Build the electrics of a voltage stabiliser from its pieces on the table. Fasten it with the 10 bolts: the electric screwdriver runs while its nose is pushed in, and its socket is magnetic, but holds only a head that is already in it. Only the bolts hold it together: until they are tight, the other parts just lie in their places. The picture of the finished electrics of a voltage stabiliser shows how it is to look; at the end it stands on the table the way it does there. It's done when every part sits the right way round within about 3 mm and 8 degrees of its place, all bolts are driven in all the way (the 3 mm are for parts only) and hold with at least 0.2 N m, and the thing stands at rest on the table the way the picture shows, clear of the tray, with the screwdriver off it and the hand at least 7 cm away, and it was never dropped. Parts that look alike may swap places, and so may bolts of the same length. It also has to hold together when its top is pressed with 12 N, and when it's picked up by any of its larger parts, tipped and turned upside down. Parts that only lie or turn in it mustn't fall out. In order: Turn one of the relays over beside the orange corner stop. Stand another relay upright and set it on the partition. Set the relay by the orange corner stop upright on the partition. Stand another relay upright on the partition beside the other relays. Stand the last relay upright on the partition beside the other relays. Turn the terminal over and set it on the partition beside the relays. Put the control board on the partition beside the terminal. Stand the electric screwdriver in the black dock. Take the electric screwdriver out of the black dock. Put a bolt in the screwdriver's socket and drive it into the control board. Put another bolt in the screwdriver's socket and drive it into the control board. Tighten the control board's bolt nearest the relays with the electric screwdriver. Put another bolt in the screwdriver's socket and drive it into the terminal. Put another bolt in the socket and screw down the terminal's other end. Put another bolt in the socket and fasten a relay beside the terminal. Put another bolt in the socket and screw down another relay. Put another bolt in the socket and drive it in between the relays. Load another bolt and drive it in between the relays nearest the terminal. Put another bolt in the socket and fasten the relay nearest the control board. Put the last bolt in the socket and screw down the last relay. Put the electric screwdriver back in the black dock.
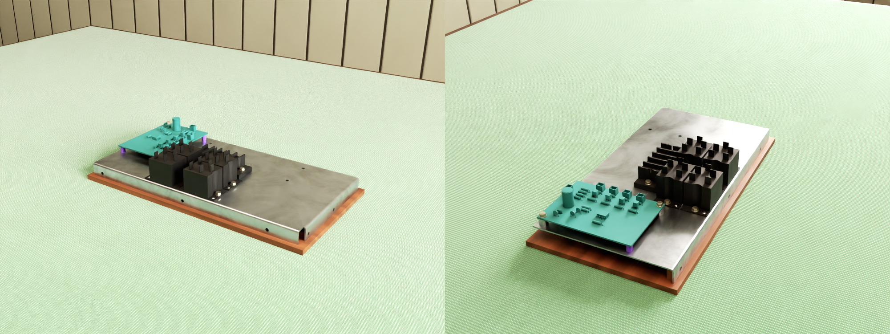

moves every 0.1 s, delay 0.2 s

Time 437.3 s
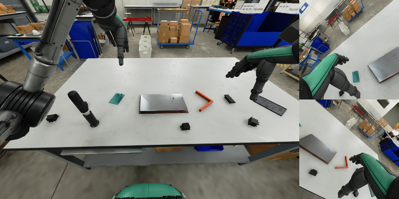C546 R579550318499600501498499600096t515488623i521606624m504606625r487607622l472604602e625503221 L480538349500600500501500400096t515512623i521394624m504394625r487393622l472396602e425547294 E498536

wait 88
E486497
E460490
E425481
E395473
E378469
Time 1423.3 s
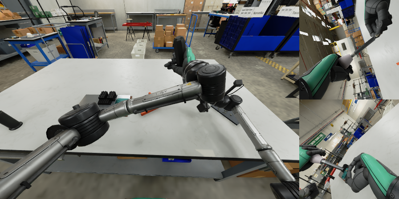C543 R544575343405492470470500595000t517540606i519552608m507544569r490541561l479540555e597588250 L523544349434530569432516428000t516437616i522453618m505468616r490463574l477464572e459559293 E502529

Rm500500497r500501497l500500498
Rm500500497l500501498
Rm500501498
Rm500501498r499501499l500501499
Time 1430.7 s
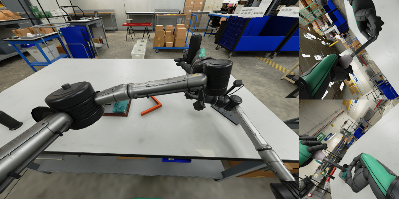C543 R544575343405492470470500595000t517540606i519551608m507545563r490543556l478542551e597588250 L534542353443516580418493443000t516437616i522453618m505468616r490463574l477464572e458545296 E502529

L505498503502517500500
L505498503501517500500m499501499
L505498503501517500500
L506498502502518500500
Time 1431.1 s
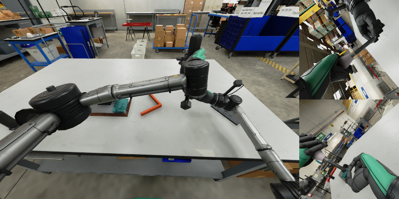C543 R544575343405492470470500595000t517540606i519551608m507545563r490543556l478542551e597588250 L536542355464514592407494464000t516438616i522453618m505468617r490463574l477464572e448546297 E502529

L506498501502518500500m500500501
L506498501502517500500m500499501
L506498501502517500500
L506498501502518500500m500501499
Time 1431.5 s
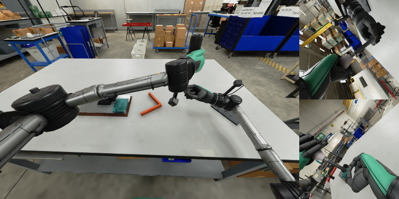C543 R544575343405492470470500595000t517540606i519551608m507545563r490543556l478542551e597588250 L540542356491511599401494492000t516438616i522453618m504468617r490463574l477464572e439547296 E502529

L506498500501518501500
L506498500501517501500
L506498499502517500500
L506498499502518500500
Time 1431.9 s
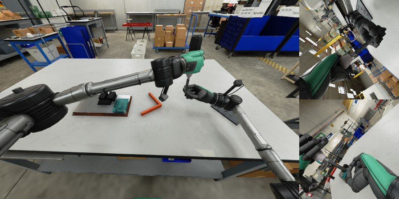C543 R544575343405492470470500595000t517540606i519551608m507545563r490543556l478542551e597588250 L543542356513509599401493513000t516438616i522453618m504468617r490463574l477464572e432545295 E502529

L505498499501516500500
L502498500500510500500t508490494
L501498500
hold
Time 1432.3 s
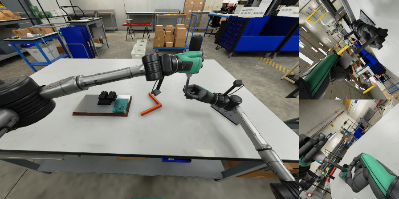C543 R544575343405492470470500595000t517540606i519551608m507545563r490543556l478542551e597588250 L547541356538506592408491539000t516438616i522453618m504468617r490463574l477464572e427539295 E502529

hold
Lm500501499e504526498
hold
hold
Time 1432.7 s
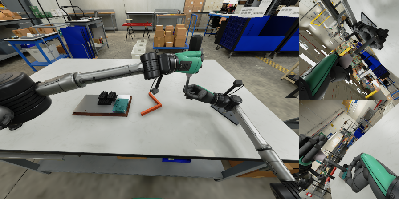C543 R544575343405492470470500595000t517540606i519551608m507545563r490543556l478542551e597588250 L548541356542506591410492542000t516438616i522453618m504468617r490463574l477464572e427537295 E502529

Ri503486489
hold
Rt502513493
hold
hold
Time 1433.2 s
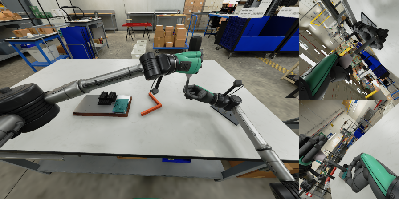C543 R544575343405492470470500595000t517540606i519551608m507545563r490543556l478542551e597588251 L548542356542506591410492542000t516438616i522453618m504468616r490463574l477464572e428545295 E502529

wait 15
R500500499t501510494i502489491
Rt501504498i501495497
Rt500499500i500501500
hold
Rt499498500i499502500
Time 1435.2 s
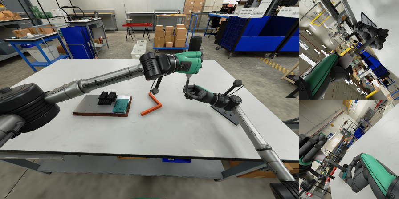C543 R544575343405492470470500595000t517540606i520552608m507545563r490543556l478542551e597588251 L548542356542506591410492542000t516438616i522453618m504468616r490463574l477464572e428545295 E502529

Rt500497500i500503500
Rt500494500i499506500m500500501r500499501l500500501 L500499499500500501500
Rt500496500i499507500m500499505r500498504l501498503
Rt500498500i499504500m500499506l501497504
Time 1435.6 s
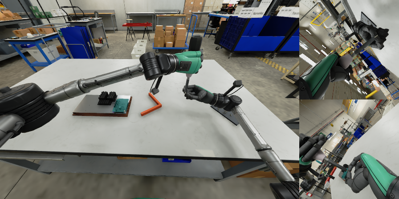C543 R544575343405492470470500595000t517538607i519553608m507545563r490543556l478542551e597588251 L548541356542506591410492542000t516438616i522453618m504468616r490463574l477464572e428544295 E502529

Rm500500506r500499506l500499503
Rm499500506r500499505l500500502
Rm500500502r500499504l500500502
Rm500500502r500500502
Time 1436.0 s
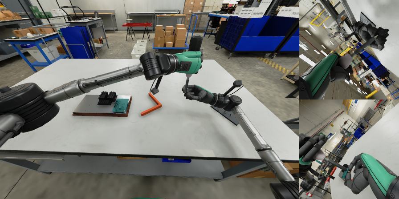C543 R544575343405492470470500595003t517534606i518560608m507544569r490541560l478540555e597588251 L548541356542506591410491542000t516438616i522453618m504468616r490463574l477464572e428544295 E502529

Rm500500502r500500502l500500502 L499497499
L499495499
Rm500500502l500500502 L499493500
L499493499
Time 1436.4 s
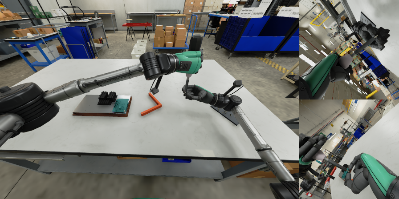C543 R544575343405492470470500595003t517534606i518560608m506544573r490540565l478540557e597588250 L547541356542506591410491542000t516438616i522453618m504468616r490463574l477464572e428544295 E502529

L499492499
Rl501499501 L499492499
L499490499
L499489499
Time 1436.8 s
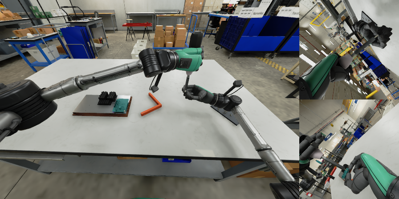C543 R544575343405492470470500595003t517534606i518560608m507544574r490540566l478540559e597588251 L547538356542506591410491542000t516438616i522453618m504468616r490463574l477464572e427542295 E502529

hold
hold
hold
L500498499
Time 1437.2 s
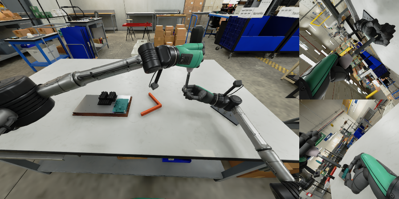C543 R544575343405492470470500595003t517534606i518560608m507544574r490540566l479539559e597588251 L547536356542506591410491542000t516438616i522453618m504468616r490463574l477464572e427539295 E502529

L500498499
hold
hold
hold
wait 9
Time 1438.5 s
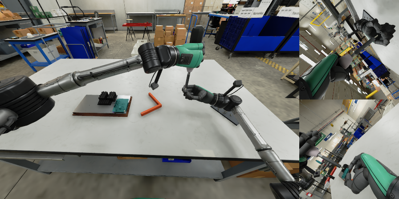C543 R544575343405492470470500595003t517534606i518560608m507544574r490540566l479539559e597588251 L547536356542506591410491542000t516438616i522453618m504468616r490463574l477464572e427539295 E502529

hold
hold
hold
hold
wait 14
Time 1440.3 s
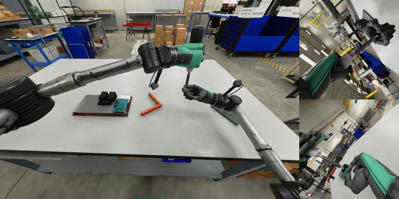C543 R544575343405492470470500595003t517534606i518560608m507544574r490540566l479539559e597588251 L547536356542506591410491542000t516438616i522453618m504468616r490463574l477464572e427539295 E502529

hold
hold
hold
hold
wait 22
